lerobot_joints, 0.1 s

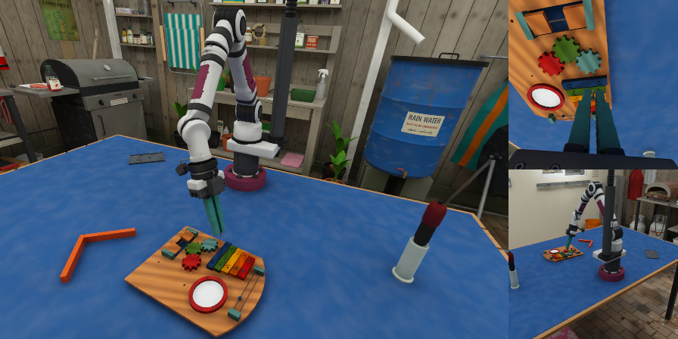R joints -1 31 115 23 37 -106, 385 80 87, 10 29 -95, -94 34 1, 6. Camera 786 292 485, -85 -28 -46, -34 94 7
{"j1.pos": -1.5, "j2.pos": 30.8, "j3.pos": 115.0, "j4.pos": 23.3, "j5.pos": 37.4, "j6.pos": -106.2, "grip.pos": 7}

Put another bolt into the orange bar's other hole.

{"j1.pos": -4.9, "j2.pos": 32.8, "j3.pos": 115.8, "j4.pos": 39.0, "j5.pos": 35.1, "j6.pos": -117.3, "grip.pos": 0}
